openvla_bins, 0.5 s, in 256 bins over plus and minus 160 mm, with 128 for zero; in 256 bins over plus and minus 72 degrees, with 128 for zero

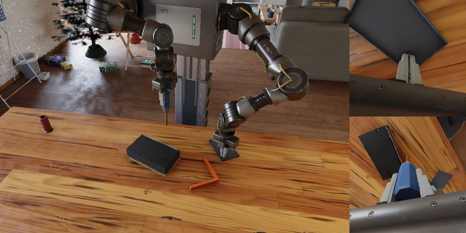R -39 -69 1083, 1 79 62, 61 -50 62, 34. L 233 180 1181, 2 78 62, 77 39 -51, 2. Base. Camera 892, -2 -78 -62

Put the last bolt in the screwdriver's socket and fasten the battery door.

129 126 128 128 128 128 0 107 99 88 127 136 142 0 128 128 128
